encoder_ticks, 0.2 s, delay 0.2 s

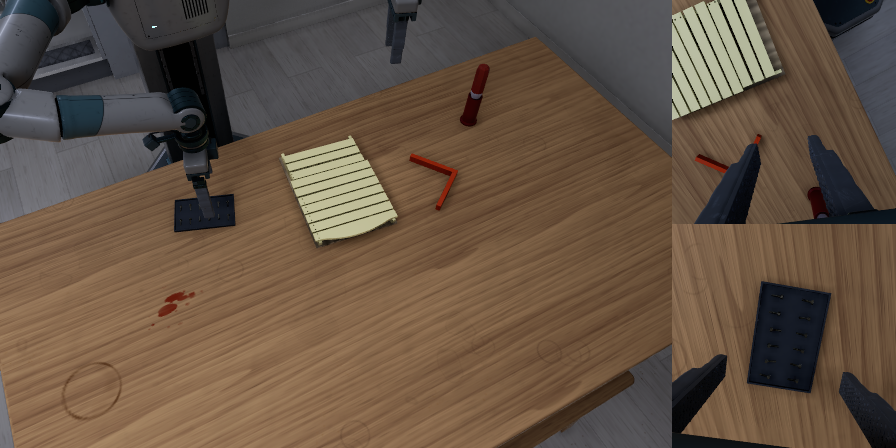R joints 97 29 -110 118 -92 73 15, 507 -101 90, 0 0 -100, -95 30 0, 122. L joints 98 68 -73 117 -76 109 -59, 481 399 308, 0 0 -100, -94 34 0, 52. Torso joints 658. Base. Camera 1358 -217 1133, -50 27 -82, 46 89 2
3154,2379,801,3387,1001,2875,2223,122,3157,2824,1215,3377,1178,3293,1379,52,658,0,0,2048

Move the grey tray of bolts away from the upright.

3154,2379,801,3387,1002,2875,2216,122,3157,2825,1215,3376,1178,3293,1378,52,658,-5,-20,2048
